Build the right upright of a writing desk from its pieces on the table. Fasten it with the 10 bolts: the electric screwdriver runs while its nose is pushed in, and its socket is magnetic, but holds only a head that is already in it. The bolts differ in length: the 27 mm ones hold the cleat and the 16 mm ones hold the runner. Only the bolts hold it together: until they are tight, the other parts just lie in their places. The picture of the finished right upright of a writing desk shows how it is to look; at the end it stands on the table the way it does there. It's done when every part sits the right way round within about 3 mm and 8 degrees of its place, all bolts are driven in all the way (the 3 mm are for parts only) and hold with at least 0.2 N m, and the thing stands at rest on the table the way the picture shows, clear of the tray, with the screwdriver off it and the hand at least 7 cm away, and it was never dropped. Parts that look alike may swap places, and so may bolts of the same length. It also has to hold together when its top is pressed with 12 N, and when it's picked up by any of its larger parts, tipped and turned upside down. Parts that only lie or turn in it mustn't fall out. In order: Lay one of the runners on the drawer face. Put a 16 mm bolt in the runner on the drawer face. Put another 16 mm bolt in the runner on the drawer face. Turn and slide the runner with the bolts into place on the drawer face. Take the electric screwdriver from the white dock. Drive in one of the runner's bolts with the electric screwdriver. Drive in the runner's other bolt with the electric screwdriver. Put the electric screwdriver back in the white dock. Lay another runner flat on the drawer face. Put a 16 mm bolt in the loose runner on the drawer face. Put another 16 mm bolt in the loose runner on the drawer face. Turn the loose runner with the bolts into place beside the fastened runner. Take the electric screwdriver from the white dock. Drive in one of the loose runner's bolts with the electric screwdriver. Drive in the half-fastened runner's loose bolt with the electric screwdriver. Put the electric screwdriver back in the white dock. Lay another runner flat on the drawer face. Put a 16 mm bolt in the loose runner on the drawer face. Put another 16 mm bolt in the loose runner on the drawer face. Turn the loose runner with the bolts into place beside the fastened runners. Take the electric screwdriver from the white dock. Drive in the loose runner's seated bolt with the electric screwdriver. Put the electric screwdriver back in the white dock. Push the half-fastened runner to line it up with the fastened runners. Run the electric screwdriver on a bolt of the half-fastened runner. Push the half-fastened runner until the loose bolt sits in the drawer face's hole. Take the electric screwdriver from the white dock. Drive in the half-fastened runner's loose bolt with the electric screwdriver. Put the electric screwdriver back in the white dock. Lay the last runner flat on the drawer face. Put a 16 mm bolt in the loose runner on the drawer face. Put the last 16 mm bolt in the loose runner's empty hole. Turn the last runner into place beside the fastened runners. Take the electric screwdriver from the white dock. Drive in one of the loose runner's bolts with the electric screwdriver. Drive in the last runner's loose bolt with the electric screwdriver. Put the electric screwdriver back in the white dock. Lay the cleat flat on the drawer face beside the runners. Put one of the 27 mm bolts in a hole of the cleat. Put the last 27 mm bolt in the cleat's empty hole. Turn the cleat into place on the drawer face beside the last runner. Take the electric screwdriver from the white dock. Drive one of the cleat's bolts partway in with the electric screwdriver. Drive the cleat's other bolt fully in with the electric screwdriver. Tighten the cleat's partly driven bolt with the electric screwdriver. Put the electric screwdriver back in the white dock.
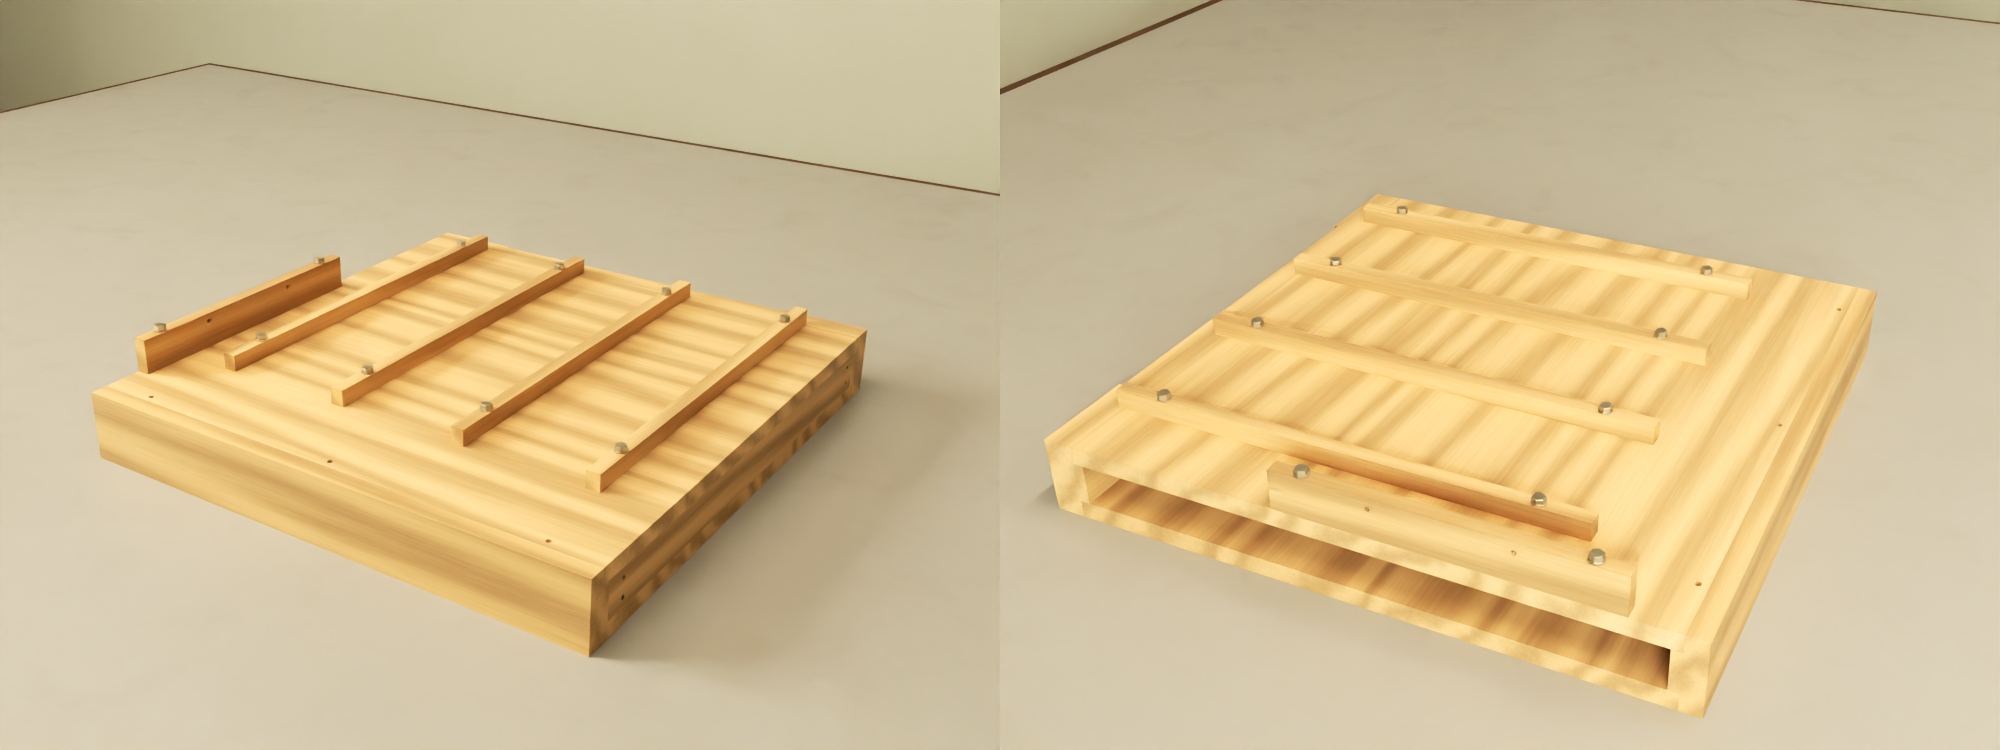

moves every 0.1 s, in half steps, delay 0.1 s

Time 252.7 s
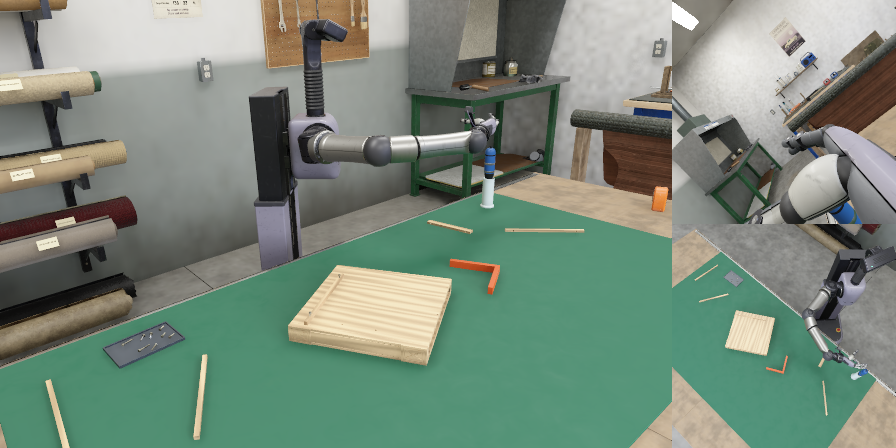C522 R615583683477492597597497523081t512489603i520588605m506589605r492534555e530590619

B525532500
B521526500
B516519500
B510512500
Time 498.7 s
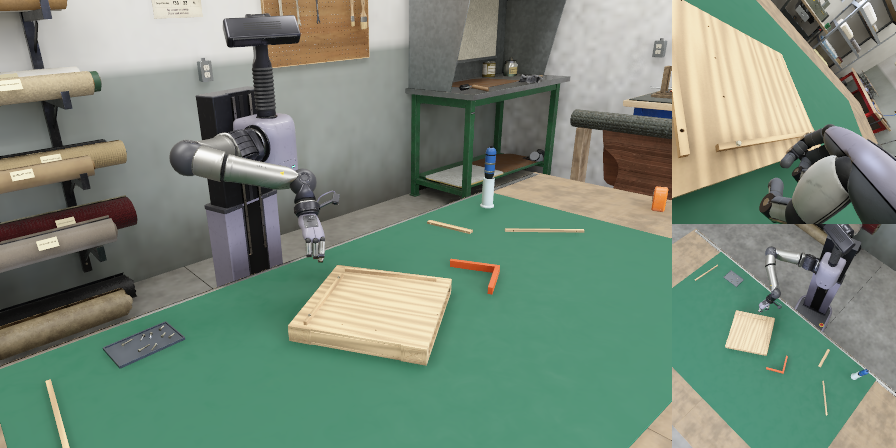C522 R482641548500600500524500403007t515526590i515554592m505536562r492534555e406579573

R369500486500440500500e342642600
R368502476500440500500
R368502465499438502500
R367502456497438501500
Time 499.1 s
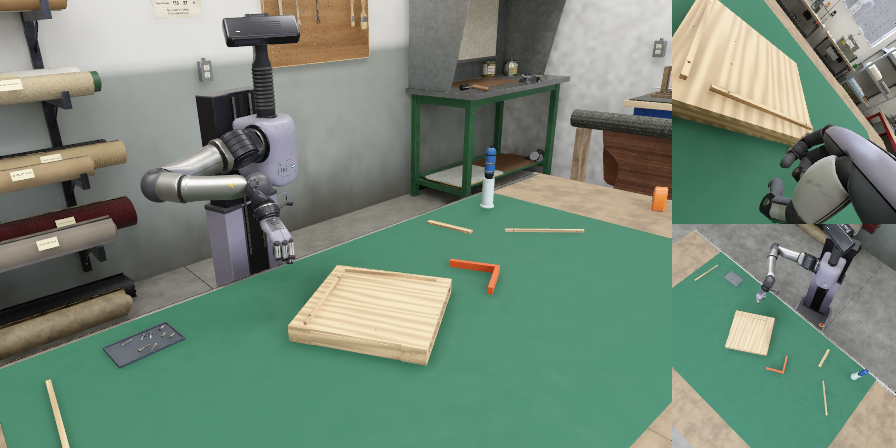C522 R462641545500600501554501416007t515526590i515554592m505536562r492534555e379600587

R368502452497438501500i500499500
R370500447498440499500
R376498442498440499500e485524529
R381498435498442499500t500503499i500497499r500500499
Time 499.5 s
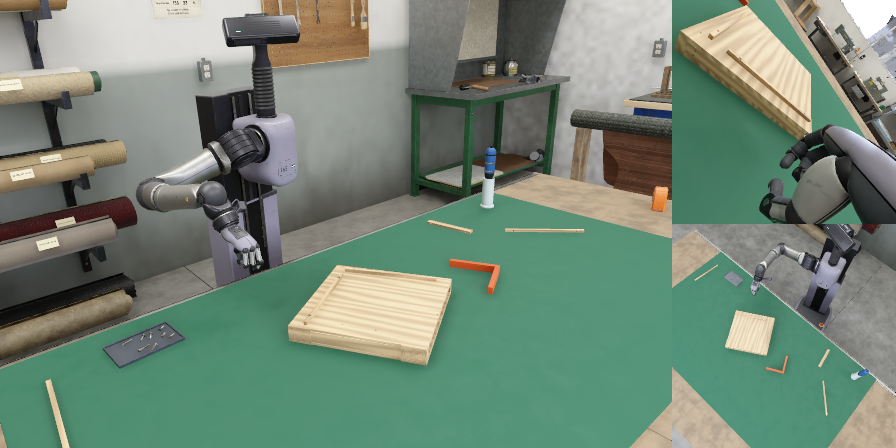C522 R441642537500600501578500438006t515526590i515553592m505536562r492534555e369610600

R387498431498444499500t501506497i501494497m500500498r500500498
R388498427498448499500t501511495i502490495m500500497r500500497
R389498430498450499500t501509497
R399496433497454501500t501507498m500500497r500500498
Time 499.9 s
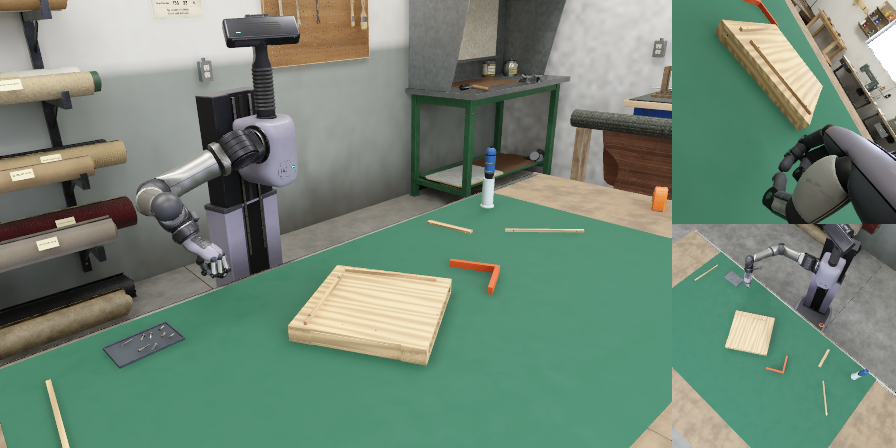C522 R422642526500600501593500464000t515533587i516546588m505536560r492534553e370610599

R414496443497460501500t499494504i498506504m500500503r500500503
R443496462
Rm500500502
R489496494499494502500m500501501
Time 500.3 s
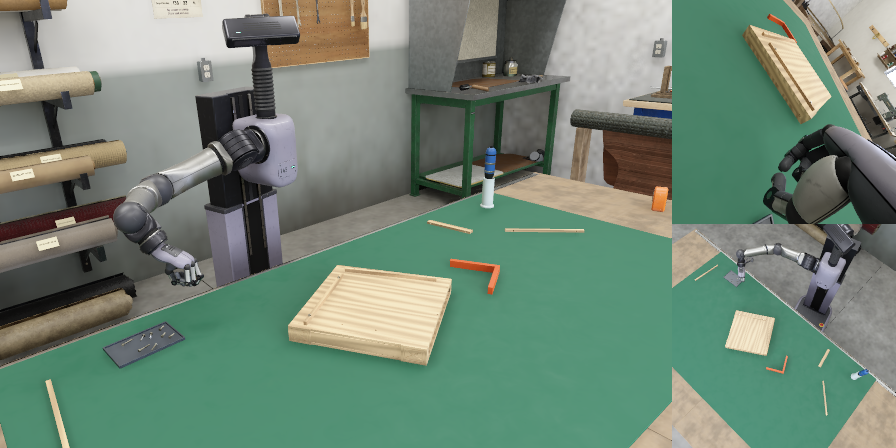C522 R409641518501600500598499483000t515530590i515549591m505536562r492534555e375605592

hold
hold
hold
hold
B498494500
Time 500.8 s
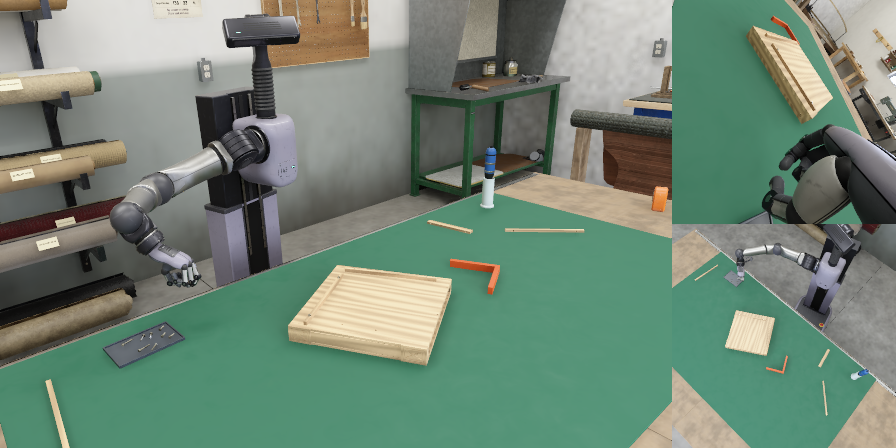C522 R408641517500600500599500485003t514528591i515551592m505537562r492534556e376603591

B495481500
B491467501
B489459501
B489462500
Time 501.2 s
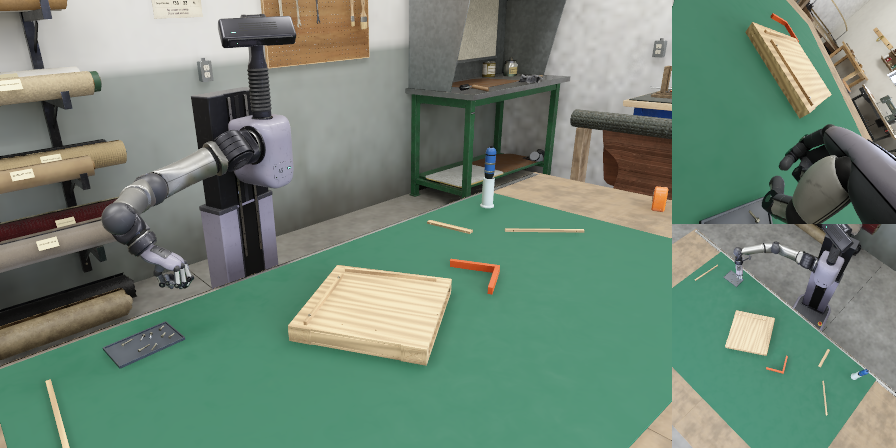C522 R403641513499600500599501485003t514528591i515551592m505537562r492534556e370603586

B493474500
hold
hold
hold
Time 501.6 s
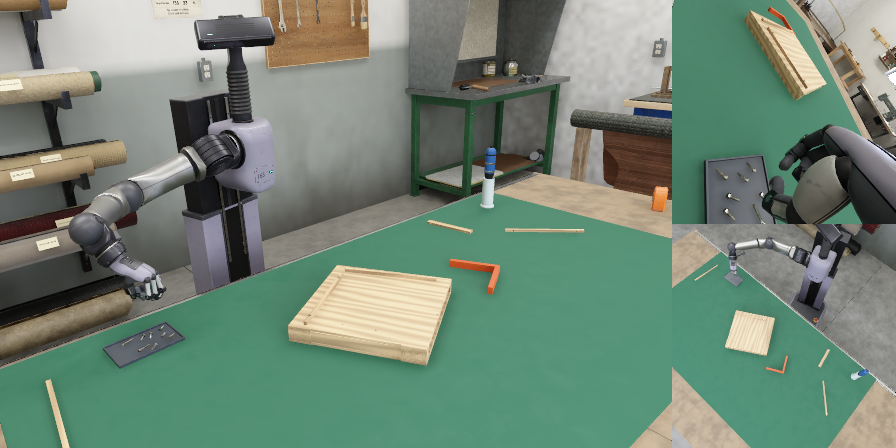C522 R392642504500600500599500485003t514528591i515551592m505537562r492534556e360604578

hold
hold
hold
hold
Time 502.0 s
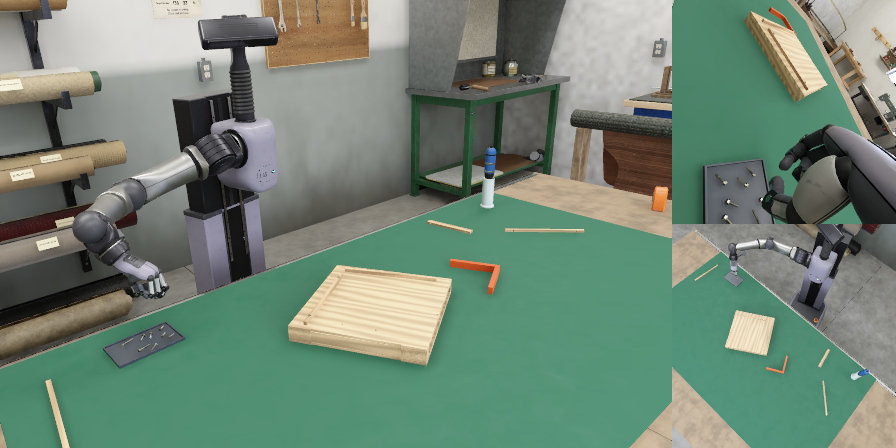C522 R393641505500600500599500485003t514528591i515551592m505537562r492534556e361603579

hold
hold
hold
hold
hold
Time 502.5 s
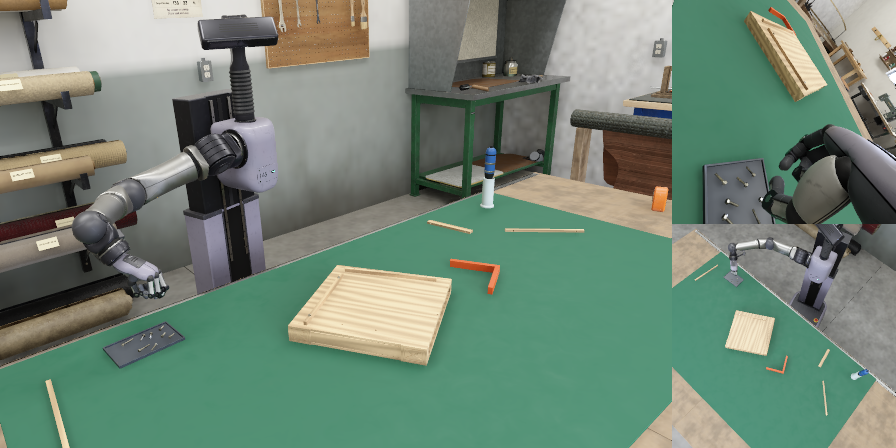C522 R393641505500600500599500485003t514528591i515551592m505537562r492534556e361603578

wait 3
R501512503
R499534504
R497562503
R496584501
R496588499
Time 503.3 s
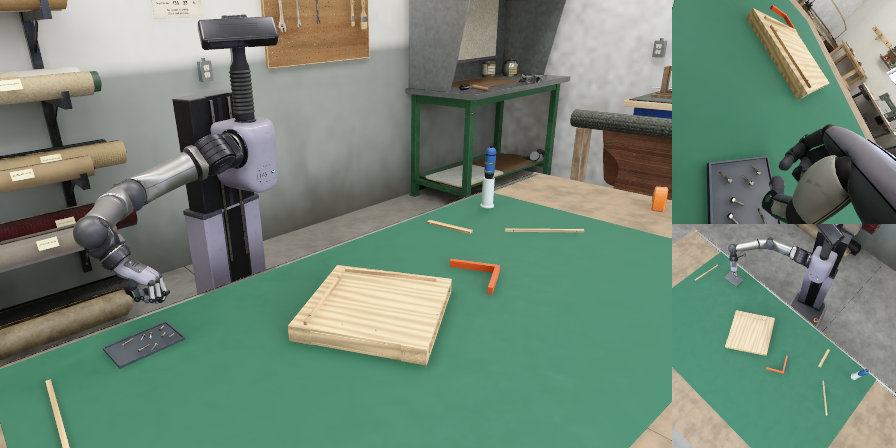C522 R393646505500600500599500485003t514528591i515551592m505537562r492534556e360604579

R496576499
R497554501
R499530502
hold
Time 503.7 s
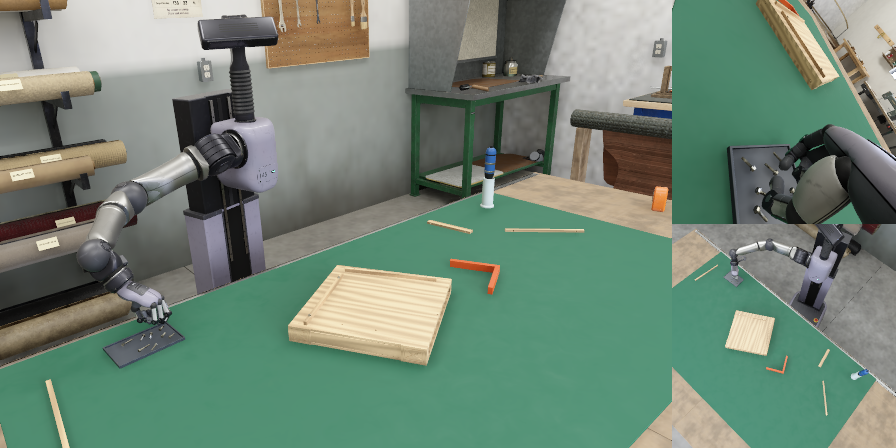C522 R392658505500600500599500485003t514528591i515551592m505537562r492534556e361605578

hold
hold
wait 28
R501500504
R505502515500502500500
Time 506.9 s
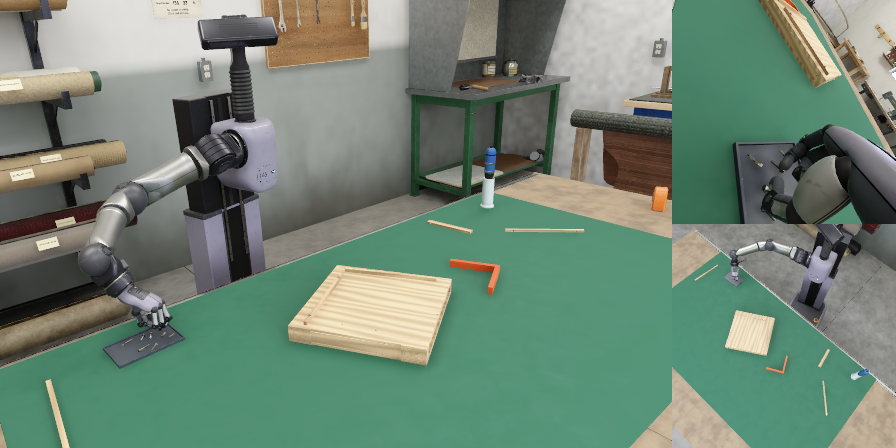C522 R392660505500600500599500485003t514528591i515551592m505537562r492534556e362606578

R507504526500504500500
R510508531
R507512528500504500500
R505514521
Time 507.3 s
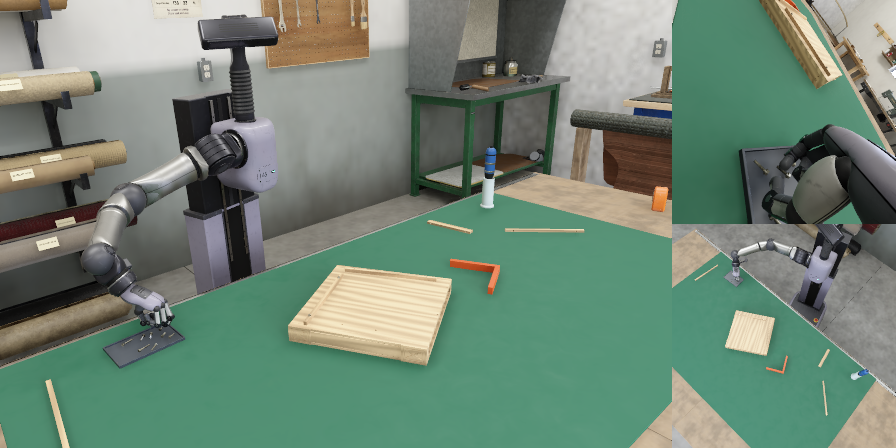C522 R393661508500600500599500483003t514528591i515551592m505537562r492534556e359607581

R502514511
R502510505
hold
hold
